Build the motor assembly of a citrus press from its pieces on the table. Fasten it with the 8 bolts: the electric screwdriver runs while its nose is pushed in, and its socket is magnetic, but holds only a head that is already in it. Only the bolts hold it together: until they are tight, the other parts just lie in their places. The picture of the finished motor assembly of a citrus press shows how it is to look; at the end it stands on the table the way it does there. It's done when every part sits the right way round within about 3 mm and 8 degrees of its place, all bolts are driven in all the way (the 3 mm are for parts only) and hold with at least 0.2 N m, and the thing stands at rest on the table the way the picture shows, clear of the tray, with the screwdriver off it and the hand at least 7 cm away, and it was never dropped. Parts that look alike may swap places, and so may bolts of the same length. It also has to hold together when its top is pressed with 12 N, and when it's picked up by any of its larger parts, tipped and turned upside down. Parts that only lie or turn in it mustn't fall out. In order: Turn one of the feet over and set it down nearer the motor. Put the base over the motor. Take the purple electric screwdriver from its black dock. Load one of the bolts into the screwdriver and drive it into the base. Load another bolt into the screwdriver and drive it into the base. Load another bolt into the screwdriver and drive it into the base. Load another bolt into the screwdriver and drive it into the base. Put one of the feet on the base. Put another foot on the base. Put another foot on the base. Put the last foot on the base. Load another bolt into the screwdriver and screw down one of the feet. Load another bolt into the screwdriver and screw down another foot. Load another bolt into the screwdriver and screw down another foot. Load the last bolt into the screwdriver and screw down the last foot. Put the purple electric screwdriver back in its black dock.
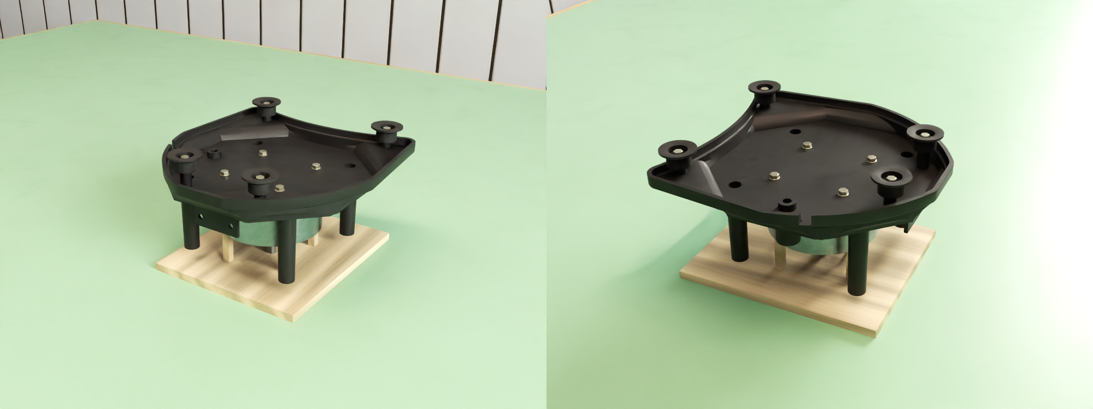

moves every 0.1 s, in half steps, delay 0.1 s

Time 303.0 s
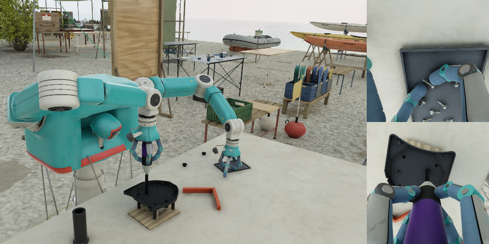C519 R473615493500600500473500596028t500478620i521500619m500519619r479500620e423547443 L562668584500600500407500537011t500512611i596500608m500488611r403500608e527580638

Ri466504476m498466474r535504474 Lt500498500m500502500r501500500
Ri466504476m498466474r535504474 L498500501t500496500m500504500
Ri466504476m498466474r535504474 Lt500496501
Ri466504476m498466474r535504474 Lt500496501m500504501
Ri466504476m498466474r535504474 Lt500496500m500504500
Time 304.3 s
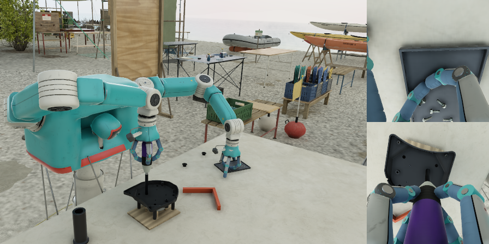C519 R473615493500600500473500596028t500478620i521500619m500519619r479500620e423547443 L562668584500600501407500537000t500506610i590500613m500494610r405500609e527580638

Ri466504476m498466474r535504474 L497492499i494500504
Ri466504476m498466474r535504474 L500480500
Ri466504476m498466474r535504474 L500470500i495500503r507500505
Ri466504476m498466474r535504474 L500468500i496500503
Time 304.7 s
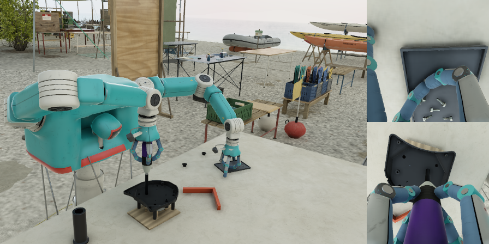C519 R473615493500600500473500596028t500478620i521500619m500519619r479500620e423547443 L562665584500600500407500537000t500505610i585500617m500494610r409500613e526579639

Ri466504476m498466474r535504474 L500478500i497500502r503500502
Ri466504476m498466474r535504474 Lr504500503
Ri466504476m498466474r535504474 Lr505500503
Ri466504476m498466474r535504474 L498496501r503500502
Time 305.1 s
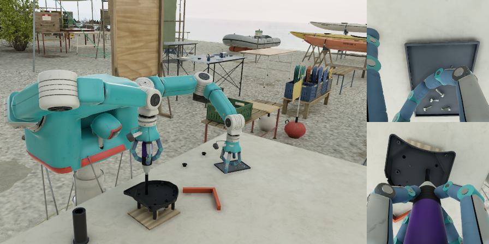C519 R473615493500600500473500596028t500478620i521500619m500519619r479500620e423547443 L562662584500600500407500537000t500505610i581500619m500494610r414500617e526578639

Ri466504476m498466474r535504474
Ri466504476m498466474r535504474 Lr501500500
Ri466504476m498466474r535504474 L500496500r501500500
Ri466504476m498466474r535503474
Ri466504476m498466474r535503474 Lr501500501
Ri466504476m498466474r535503474
Ri466504476m498466474r535503474
Ri466504476m498466474r535503474 Lr501500500
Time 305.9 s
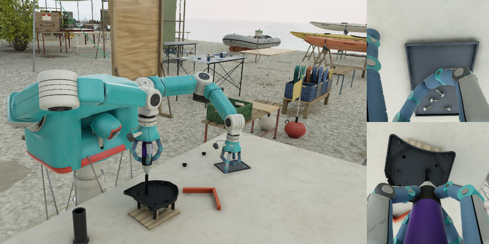C519 R473615493500600500473500596028t500478620i521500619m500519619r479500620e423547443 L562662584500600500407500537000t500505610i581500619m500494610r419500619e526578639

Ri466504476m498466474r535503474
Ri466504476m498466474r535503474
Ri466504476m498466474r535503474
Ri466504476m498466474r535503474
Ri466504476m498466474r535503474
Ri466504476m498466474r535503474
Ri466504476m498466474r535503474
Ri466504476m498466474r535503474
Ri466504476m498466474r535503474
Ri466504476m498466474r535503474
Ri466504476m498466474r535503474 Lm500504498
Ri466504476m498466474r535503474
Ri466504476m498466474r535503474
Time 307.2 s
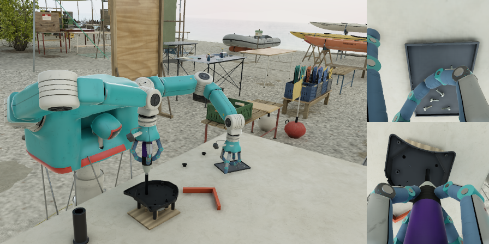C519 R473615493500600500473500596028t500478620i521500619m500519619r479500620e423547443 L562662584500600500407500537000t500506611i581500619m500494611r419500619e526578639

Ri466504476m498466474r535503474 Lt500497498
Ri466504476m498466474r535503474
Ri466503476m498466474r535503474
R498500501i466503476m498466474r535503474 L497492499498496501500
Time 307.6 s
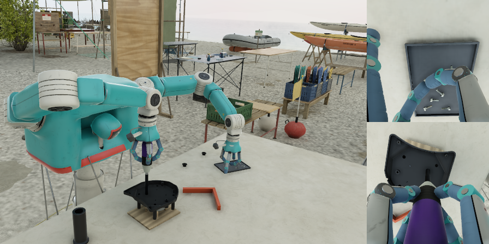C519 R473615493500600500473500596028t500478620i521500619m500519619r479500620e423547443 L562662584500600500407500537000t500505611i581500619m500494611r419500619e526578639

R498494501i466503476m498466474r535503474 L494484495497486503500m500504497
R498488501i466503476m498466474r535503474 L489470491492468509500
R498484501i466503476m498466474r535503474 L483454484488446514500
R501472502502498499500i466503475m498466474r535503474 L474448477488430521500
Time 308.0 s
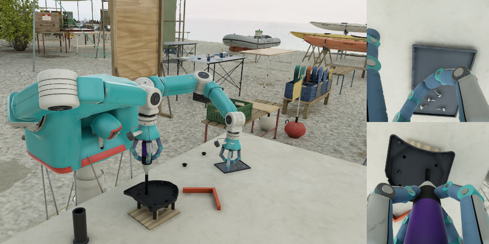C519 R473614493500600500473500596028t500478620i521500620m500519619r479500620e423546443 L559657581494600494401495514000t500505611i581500619m500494611r419500619e525576641

R508456504505496496500i466503475m498466474r535503474 L463454468491424526500
R510452505506492494500i466503475m498466474r535503474 L456466461495424531500e501488496
R513450507506490492500i466503475m498466474r535503474 L452480454496424535500
R517460507510486491500i466503475m498466474r535503474 L450486453497424537500
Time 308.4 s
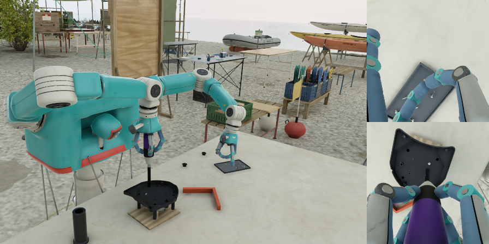C519 R476606494504600504468497595028t500478620i521500620m500519619r479500620e421544443 L550650573479596482412474460000t500505611i581500619m500494611r419500619e525573641

R524478511516478484500i466503475m498466474r535503474 L448486453499424538500
R529496514521472481500i466503475m498466474r535503474 L447486452499424538500
R533500513523470478500i466503475m498466474r535503474 L447488452499424538500
R534500515524470478500i466503475m498466474r535503474 L448488453502426539500
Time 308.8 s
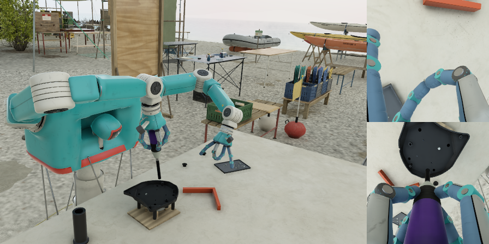C519 R482604497514597520450489586028t500478620i521500620m500519619r479500620e420550439 L539647562468588466457454422000t500505611i581500619m500494611r419500619e525574641

R534502515524470478500i466503475m498466474r535503474 L448486453505430544500
R534504515523470478500i466503475m498466474r535503474 L447486452510434551500
R536504514523470478500i466503475m498466474r535503474 L448486449513438557500e510504480
R535502518523472480500i466503475m498466474r535503474 L449486451516440558500
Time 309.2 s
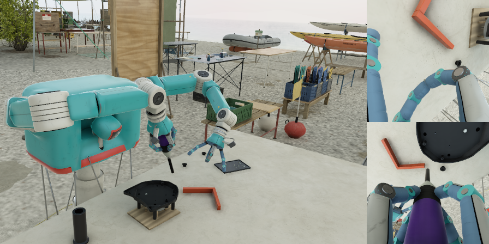C519 R492606501522587543428485568028t500478620i521500620m500519619r479500620e421561435 L527644549456576452524459412000t500505611i581500619m500494611r419500619e526575638

R535498525518476484500i466503475m498466474r535503474 L449486451516442558500
R533496532515480487500i466503475m498466474r535503474 L448486455516442558500
R534494534515482487500i466503475m498466474r535503474 L450486459515444556500
R529494526511486488500i466503475m498466474r535503474 L455486464513452548500
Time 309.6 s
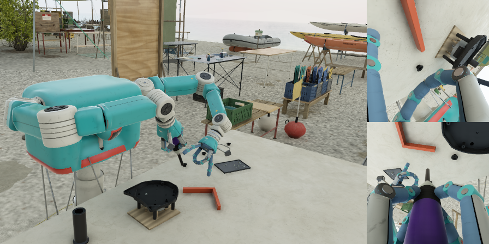C519 R498606506523580555418485556028t500478620i521500620m500519619r479500620e426569437 L517642540449564442566485426000t500505611i581500619m500494611r419500619e528577635

R519492519506492494500i466503475m498466474r535503474 L466490473508466533500
R512490517i466503475m498466474r535503474 L481492485504480520500
R509488516i466503475m498466474r535503474 L492494494
R506490513i466503475m498466474r535503474
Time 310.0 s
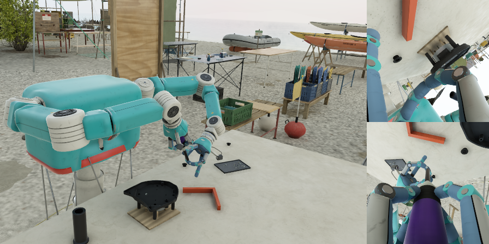C519 R502604510523578558416486552028t500478620i521500620m500519619r479500620e429571440 L512641536449557436579501439000t500505611i581500619m500494611r419500619e528578635

Ri466503475m498466474r535503474
Ri466503475m498466474r535503474
R498494501i466503475m498466474r535503474
Ri466503475m498466474r535503474
Ri466503475m498466474r535503474
Ri466503475m498466474r535503474
Ri466503475m498466474r535503474
Ri466503475m498466474r535503474
Ri466503475m498466474r535503474
Ri466503475m498466474r535503474
Ri466503475m498466474r535503474
Ri466503475m498466474r535503474
Ri466503475m498466474r535503474
Ri466503475m498466474r535503474
Ri466503475m498466474r535503474
Ri466503475m498466474r535503474
Ri466503475m498466474r535503474
Ri466503475m498466474r535503474
Ri466503474m498467474r535503474
Ri466503474m498467474r535503474
Ri466503474m498467474r535503474
Ri466503474m498467474r535503474
Ri466503474m498467474r535503474 Lt500498499
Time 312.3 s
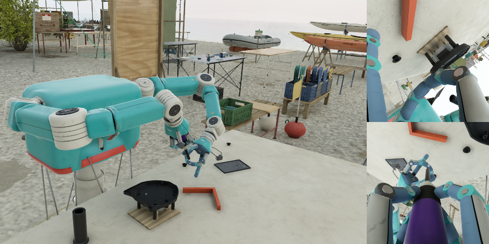C519 R503604511523578558416486552028t500478620i521500619m500519619r479500620e430570441 L513641536449557436579500438000t500505611i581500619m500494611r419500619e528578635

Ri466503474m498467474r535503474
Ri466503474m498467474r535503474
Ri466503474m498467474r535503474
Ri466503474m498467474r535503474
Ri466503474m498467474r535503474
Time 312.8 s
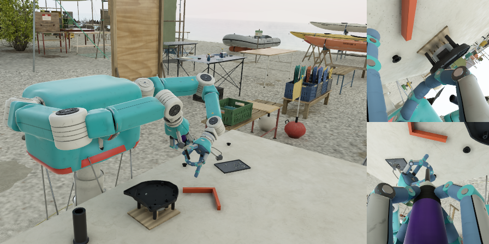C519 R503604511523578558416486552028t500478620i521500619m500519619r479500620e430570441 L513641536449557436579500438000t500505611i581500619m500494611r419500619e528578635

Ri466503474m498467474r535503474
Ri466503474m498467474r535503474
Ri466503474m498467474r535503474
Ri466503474m498467474r535503474
Ri466503474m498467474r535503474
Ri466503474m498467474r535503474
Ri466503474m498467474r535503474
Ri466503474m498467474r535503474
Ri466503474m498467474r535503474
Ri466503474m498467474r535503474
Ri466503474m498467474r535503474
Ri466503474m498467474r535503474
Ri466503474m498467474r535503474
Ri466503474m498467474r535503474
Ri466503474m498467474r535503474
Ri466503474m498467474r535503474
Ri466503474m498467474r535503474
Ri466503474m498467474r535503474
Ri466503474m498467474r535503474
Ri466503474m498467474r535503474
Ri466503474m498467474r535503474
Ri466503474m498467474r535503474
Ri466503474m498467474r535503474
Ri466503474m498467474r535503474
Ri466503474m498467474r535503474
Ri466503474m498467474r535503474
Ri466503474m498467474r535503474
Ri466503474m498467475r535503475
Ri466503474m498467475r535503475
Ri466503474m498467475r535503475
Ri466503474m498467474r535503474
Ri466503474m498467474r535503474
Ri466503474m498467475r535503474
Ri466503474m498467475r535503474
Ri466503474m498467475r535503475
Ri466503474m498467475r535503475
Ri466503474m498467475r535503474
Rt500524486i466503474m498467475r535503474
Ri466503474m498467475r535503474
Ri466503474m498467475r535503475
Ri466503474m498467475r535503475
Ri466503474m498467475r535503474
Ri466503474m498467475r535503474
Ri466503474m498467475r535503474
Ri466503474m498467475r535503475
Ri466503474m498467475r535503475
Ri466503474m498467475r535503474
R499496503499500498500i466503474m498467475r535503474
R497502505499498496500i466503474m498467475r535503474
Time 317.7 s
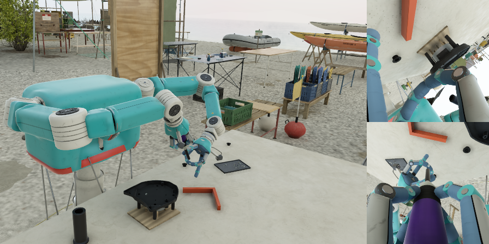C519 R503605511524578558416486552028t500478620i521500619m500519619r479500620e430570441 L513641536449557436579500438000t500505611i581500619m500494611r419500619e528578635

R498508507499494496500i466503474m498467475r535503474
R499516511496492495500i466503474m498467475r535503474
R500518513496492493500i466503474m498467475r535503475
R500514513498494494500i466503474m498467475r535503475
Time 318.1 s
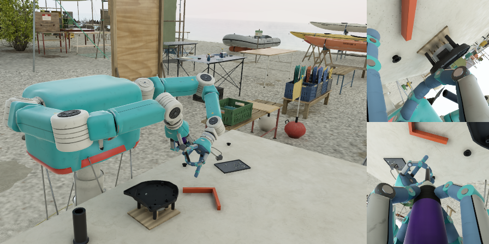C519 R503608513523578558413490548028t500478620i521500619m500519619r479500620e430572442 L513641536449557436579500438000t500505611i581500619m500494611r419500619e528578635

R500510508499496496500i466503474m498467475r535503474
R500506508i466503474m498467475r535503474
Ri466503474m498467475r535503474
R499496503i466503474m498467475r535503474
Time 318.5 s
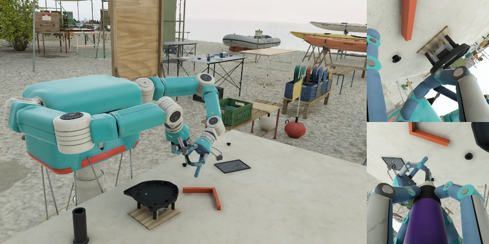C519 R503611514524578558412492547028t500478620i521500619m500519619r479500620e431574442 L513641536449557436579500438000t500505611i581500619m500494611r419500619e528578635

R498496501i466503474m498467475r535503474
Ri466503474m498467475r535503474
Ri466503474m498467475r535503474
Ri466503474m498467475r535503474
Ri466503474m498467475r535503474
Ri466503474m498467475r535503475
Ri466503474m498467475r535503475
Ri466503474m498467475r535503474
Ri466503474m498467475r535503474
R499492503i466503474m498467475r535503474
R499494504i466503474m498467475r535503474
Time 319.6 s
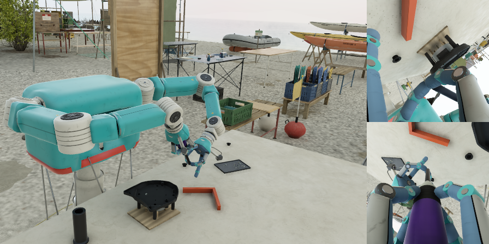C519 R503611514524578558412492547028t500478620i521500619m500519619r479500620e431574442 L513641536449557436579500438000t500505611i581500619m500494611r419500619e528578635

Ri465503474m498467475r535503474
R499498503i465503474m498467475r535503474
R499498503i465503474m498467475r535503475
R499498504i466503473m498467475r535503474
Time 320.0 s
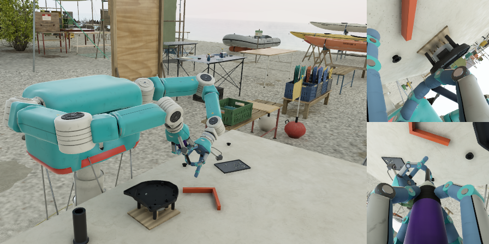C519 R503611515524578558412492547028t500478620i521500620m500519619r479500620e432574443 L513641536449557436579500438000t500505611i581500619m500494611r419500619e528578635

R499498504i466503473m498467475r535503474 Lm500505496
R499498503499500498500i466503474m498467475r535503474
R495498504499500496500i466503474m498467475r535503474
R492496507496502495500i466503474m498467475r535503474
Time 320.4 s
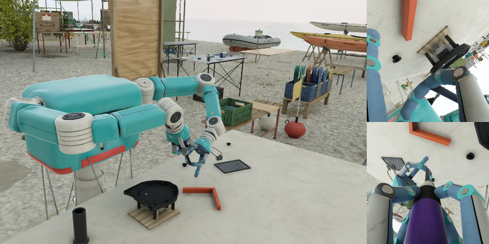C519 R503612516525578557412493547028t500478620i521500619m500519619r479500620e432574443 L513641536449557436579500438000t500505611i581500619m500494611r419500619e528578635

R490494507496502495500i466503474m498467475r535503474 Lt500497498
R490494507496502495500i466503474m498467475r535503474
R493496504i466503473m498467475r535503474
R497492499501500502500i466503473m498467475r535503474
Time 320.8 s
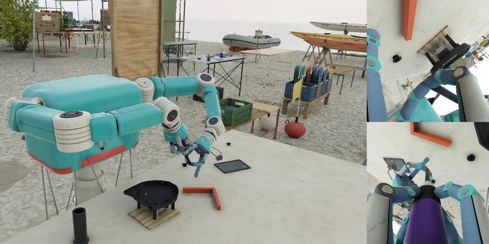C519 R502612516528579555413497549028t500478620i521500619m500519619r479500620e431572442 L512641536449557436578500438000t500505611i581500619m500494611r419500619e528578635

R500488492504498505500i466503473m498467475r535503474
R500476485504500507500i466503473m498467475r535503474
R499462477505504509500i466503473m498467475r535503474
R499458477505508511500i466503474m498467475r535503474
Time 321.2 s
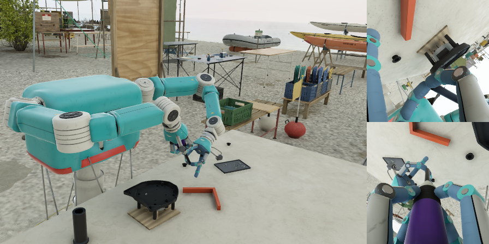C519 R502608513525578557413491549028t500478620i521500619m500519619r479500620e430572441 L513641536449557436579500438000t500504610i581500619m500495610r418500618e528578635

R499466484505508509500i466503474m498467475r535503474 Lm500503498
R500478492502506506500i466503474m498467475r535503474
R499486496i466503473m498467475r535503474
Ri466502473m498467475r535503474
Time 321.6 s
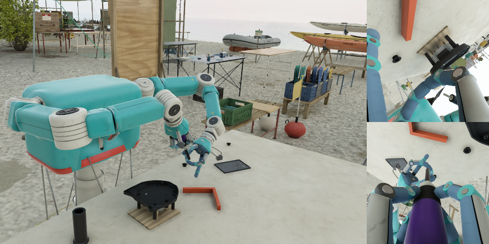C519 R503604511523578558416486553028t500478620i521500619m500519619r479500620e430570441 L513641536449557436579500439000t500504610i581500619m500495610r419500619e528578635

R498494501i466502473m498467475r535503474
Ri466502473m498467475r535503474
Ri466502473m498467475r535503474
Ri466502473m498467475r535503474
Ri466502473m498467475r535503474
Ri466502473m498467475r535503474
Ri466502473m498467475r535503474
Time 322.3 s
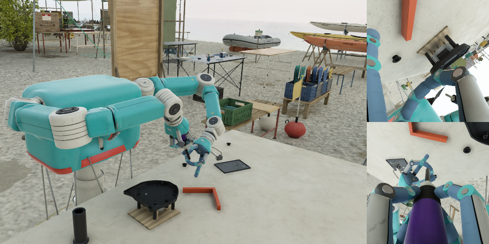C519 R503604511523578558416486553028t500478620i521500619m500519619r479500620e430570441 L513641536449557436579500438000t500504610i581500619m500495610r419500619e528578635

Ri466502473m498467475r535503474
Ri466502473m498467475r535503474
Ri466502473m498467475r535502474
Ri466502473m498467475r535502474
Ri466502473m498467475r535502474
Ri466502473m498467475r535502474
Ri466502473m498467475r535502474
Ri466502473m498467475r535502474
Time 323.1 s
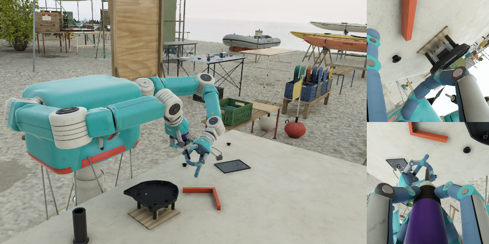C519 R503604511523578558416486553028t500478620i521500619m500519619r479500620e430570441 L513641536449557436579500438000t500504610i581500619m500495610r419500619e528578635

Ri466502473m498467475r535502474
Ri466502473m498467475r535502474
Ri466502473m498467475r535502474
Ri466502473m498467475r535502474
Ri466502473m498467475r535502474
Ri466502473m498467475r535502474
Ri466502473m498467475r535502474
Ri466502473m498467475r535502474
Ri466502473m498467475r535502474
Ri466502473m498467475r535502474
Ri466502473m498467475r535502474
Ri466502473m498467475r535502474
Ri466502473m498467475r535502474
Ri466502473m498467475r535502474
Ri466502473m498467475r535502474
Ri466502473m498467475r535502474
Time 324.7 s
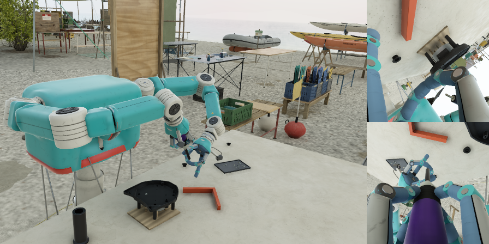C519 R503604511523578558416486553028t500478620i521500619m500519619r479500620e430570441 L513641536449557436579500438000t500504610i581500619m500495610r419500619e528578635

Ri466502473m498467475r535502474
Ri466502473m498467475r535502474
Ri466502473m498467475r535502474
Ri466502473m498467475r535502474
Ri465502473m498467475r535502474
Ri465502473m498467475r535502474
Ri466502473m498467475r535502474
Ri466502473m498467475r535502474
Ri465502473m498467475r535502474
Ri465502473m498467475r535502474
Ri465502473m498467475r535502474
Ri466502473m498467475r535502474
Ri465502473m498467475r535502474
Ri465502473m498467475r535502474
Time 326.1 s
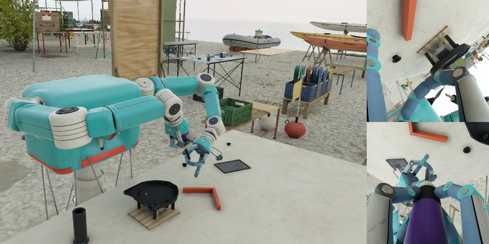C519 R503604511523578558416486553028t500478620i521500619m500519619r479500620e430570441 L513641536449557436579500438000t500504610i581500619m500495610r419500619e528578635

Ri465502473m498467475r535502474
Ri465502473m498467475r535502474
Ri465502473m498467475r535502474
Ri465502473m498467475r535502474
Ri465502473m498467475r535502474
Ri465502473m498467475r535502474
Ri465502473m498467475r535502474
Ri465502473m498467475r535502474
Ri465502473m498467475r535502474
Ri465502473m498467475r535502474
Ri465502473m498467475r535502474
Ri465502473m498467475r535502474
Ri465502473m498467475r535502474
Ri465502473m498467475r535502474
Ri465502473m498467475r535502474
Ri465502473m498467475r535502474
Ri465502473m498467475r535502474
Ri465502473m498467475r535502474
Ri465502473m498467475r535502474
Ri465502473m498467475r535502474
Ri465502473m498467475r535502474
Ri465502473m498467475r535502474
Ri465502473m498467475r535502474
Ri465502473m498467475r535502474
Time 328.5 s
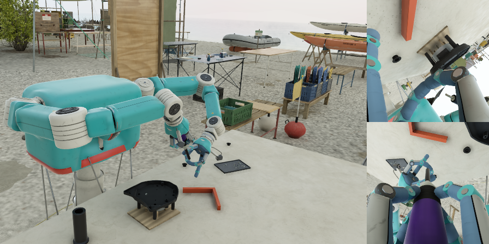C519 R503604511523578558416486553028t500478620i521500619m500519619r479500620e430570441 L513641536449557436579500438000t500504610i581500619m500495610r419500619e528578635

Ri465502473m498467475r535502474
Ri465502473m498467475r535502474
Ri465502473m498467475r535502474
Ri465502473m498467475r535502474
Ri465502473m498467475r535502474
Ri465502473m498467475r535502474
Ri465502473m498467475r535502474
Ri465502473m498467475r535502474
Ri465502473m498467475r535502474
Ri465502473m498467475r535502474
Rt500524485i465502473m498467475r535502474
Ri465502473m498467475r535502474
Ri465502473m498467475r535502474
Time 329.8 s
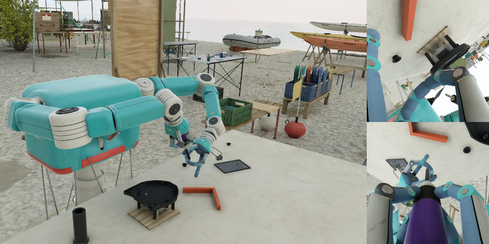C519 R503604511523578558416486553028t500478620i521500619m500519619r479500620e430570441 L513641536449557436579500438000t500504610i581500619m500495610r419500619e528578635

Ri465502473m498467475r535502474
Ri465502473m498467475r535502474
Ri465502473m498467475r535502474
Ri465502473m498467475r535502474
Ri465502474m498467476r535502474
Ri465502474m498468476r535502474
Ri465502473m498467475r535502474
Ri465502473m498467475r535502474
Ri465502473m498467475r535502474
Ri465502473m498467475r535502474
Ri465502473m498467475r535502474
Ri465502473m498467475r535502474
Ri465502473m498467475r535502474
Ri465502473m498467475r535502474
Ri465502473m498467475r535502474
Ri465502473m498467475r535502474
Ri465502473m498467475r535502474
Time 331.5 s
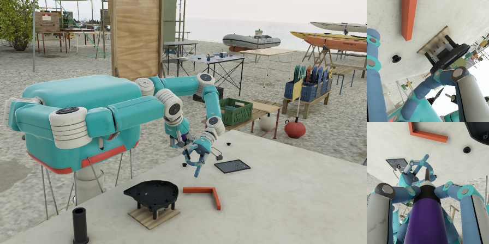C519 R503604511523578558416486553028t500478620i521500619m500519619r479500620e430570441 L513641536449557436579500438000t500504610i581500619m500495610r419500619e528578635

Ri465502473m498467475r535502474
Ri465502473m498467475r535502474
Ri465502473m498467475r535502474
Ri465502473m498467475r535502474
Ri465502473m498467475r535502474
Ri465502473m498467475r535502474
Ri465502473m498467475r535502474
Ri465502473m498467475r535502474
Ri465502473m498467475r535502474
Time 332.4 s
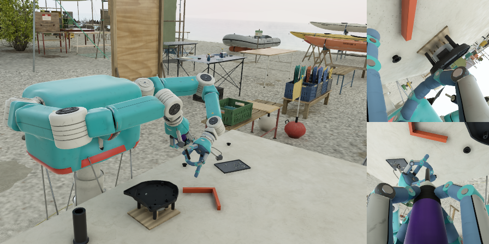C519 R503604511523578558416486553028t500478620i521500619m500519619r479500620e430570441 L513641536449557436579500438000t500504610i581500619m500495610r419500619e528578635

Ri465502473m498467475r535502474
Ri465502473m498467475r535502474
Ri465502473m498467475r535502474
Ri465502473m498467475r535502474
Ri465502473m498467475r535502474
Ri465502473m498467475r535502474
Ri465502473m498467475r535502474
Ri465502473m498467475r535502474
Ri465502473m498467475r535502474
Ri465502473m498467475r535502474
Ri465502473m498467475r535502474
Ri465502473m498467475r535502474
Ri465502473m498467476r535502474
Ri465502473m498467476r535502474
Ri465502473m498467475r535502474
Ri465502473m498467475r535502474
Ri465502473m498467475r535502474
Ri465502473m498467475r535502474
Ri465502473m498467475r535502474
Ri465502473m498467475r535502474
Ri465502473m498467475r535502474
Ri465502473m498467475r535502474
Rt500524486i465502473m498467475r535502474
Ri465502473m498467475r535502474
Ri465502473m498467475r535502474
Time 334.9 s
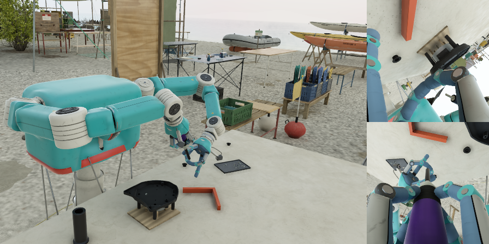C519 R503604511523578558416486553028t500478620i521500619m500519620r479500620e430570441 L513641536449557436579500438000t500504610i581500619m500495610r419500619e528578635

Ri465502473m498467475r535502474
Ri465502473m498467475r535502474
Ri465502473m498467475r535502474
Ri465502473m498467475r535502474
Ri465502474m498467476r535502474
Ri465502474m498467476r535502474
Ri465502473m498467475r535502474
Ri465502473m498467475r535502474
Ri465502473m498467475r535502474
Ri465502473m498467475r535502474
Ri465502473m498467475r535502474
Ri465502473m498467475r535502474
Ri465502473m498467475r535502474
Ri465502473m498467475r535502474
Ri465502473m498467475r535502474
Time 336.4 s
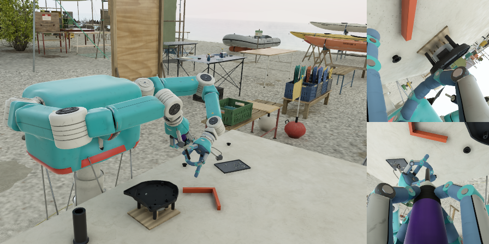C519 R503604511523578558416486553028t500478620i521500619m500519620r479500620e430570441 L513641536449557436579500438000t500504610i581500619m500495610r419500619e528578635

Ri465502473m498467475r535502474
Ri465502473m498467475r535502474
Ri465502473m498467475r535502474
Ri465502473m498467475r535502474
Ri465502473m498467475r535502474
Ri465502473m498467475r535502474
Ri465502473m498467475r535502474
Ri465501473m498467475r535502474
Ri465501473m498467475r535502474
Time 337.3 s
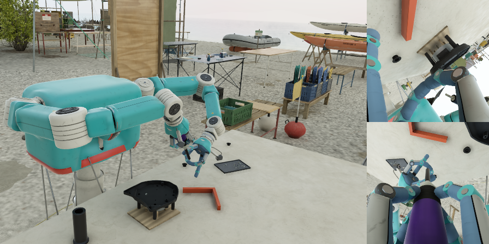C519 R503604511523578558416486553028t500478620i521500619m500519620r479500620e430570441 L513641536449557436579500438000t500504610i581500619m500495610r419500619e528578635

Ri465501473m498467475r535502474
Ri465501473m498467475r535502474
Ri465501473m498467475r535501474
Ri465501473m498467475r535501474
Ri465501473m498467475r535501474
Ri465501473m498467475r535501474
Ri465501473m498467475r535501474
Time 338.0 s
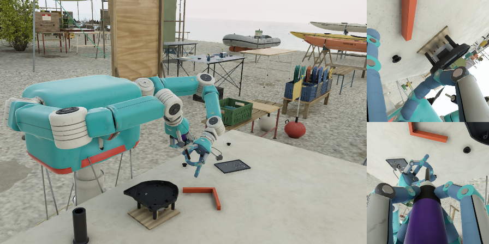C519 R503604511523578558416486553028t500478620i521500619m500519620r479500620e430570441 L513641536449557436579500438000t500504610i581500619m500495610r419500619e528578635

Ri465501473m498467475r535501474
Ri465501473m498467475r535501474
Ri465501473m498467475r535501474
Ri465501473m498467475r535501474
Ri465501473m498467475r535501474
Ri465501473m498467475r535501474
Ri465501473m498467475r535501474
Ri465501473m498467475r535501474
Ri465501473m498467475r535501474
Ri465501473m498467475r535501474
Ri465501473m498467475r535501474
Ri465501473m498467475r535501474
Ri465501473m498467475r535501474
Ri465501473m498467475r535501474
Ri465501473m498467475r535501474
Ri465501473m498467475r535501474
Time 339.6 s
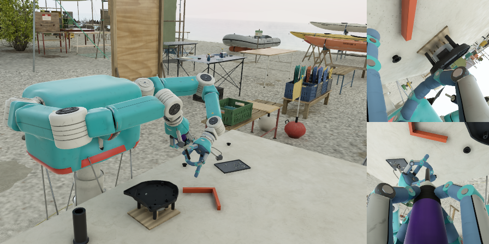C519 R503604511523578558416486553028t500478620i521500619m500519620r479500620e430570441 L513641536449557436579500438000t500504610i581500619m500495610r419500619e528578635

Ri465501473m498467475r535501474
Ri465501473m498467475r535501474
Ri465501473m498467475r535501474
Ri465501473m498467475r535501474
Ri465501473m498467475r535501474
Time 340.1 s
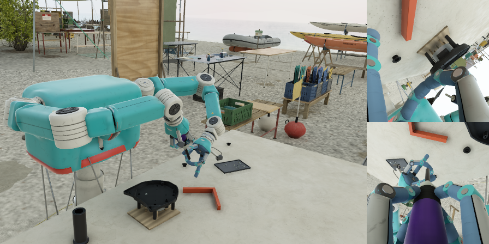C519 R503604511523578558416486553028t500478620i521500619m500519620r479500620e430570441 L513641536449557436579500438000t500504610i581500619m500495610r419500619e528578635

R496494499498502501500i465501473m498467475r535501474 L501494504
R489492491493510504500i465501473m498467475r535501474 L508486512t500500499i505500497m500501499r495500497
R481488479487518511500i465501473m498467475r535501474 L518480524505492503500t500503501i511500493m500498501r491500494
R467482462477532522500i465501473m498467475r535501474 L532486542523474512500t500505501i511500492m500496501r489500493
R457478449468544531500i465501473m498467475r535501474 L543496556540458521500i509500493r491500494
